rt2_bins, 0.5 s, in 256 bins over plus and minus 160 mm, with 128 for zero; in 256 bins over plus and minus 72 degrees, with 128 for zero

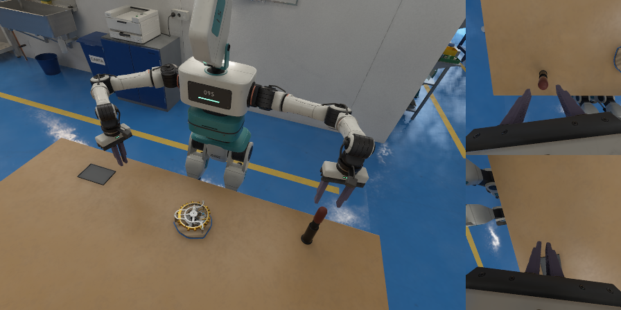R 440 -291 153, 0 0 -100, 95 -32 0, 12. L 423 567 270, 0 -1 -100, 16 -99 0, 66. Base. Camera 1040 366 954, -71 -18 -68, -32 95 7

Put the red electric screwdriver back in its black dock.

0 128 128 128 128 128 128 231 128 128 141 128 128 128 123 128 128 128
